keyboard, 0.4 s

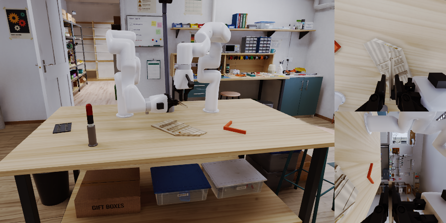R 41 317 1202, 94 0 34, 0 -100 0, 6. L 89 267 1150, 0 100 0, -94 0 -34, 18. Camera 1245, 0 30 96, 100 0 0

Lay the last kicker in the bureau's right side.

R> x6 L> f15
